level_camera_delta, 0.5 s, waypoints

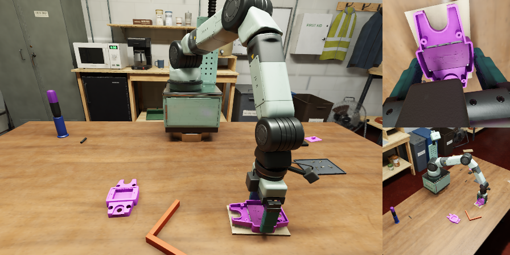R 189 392 358, 1 100 0, 1 0 100, 84. Camera 1187, 1 41 91, 100 -3 0

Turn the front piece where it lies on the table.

R500501501500500500510
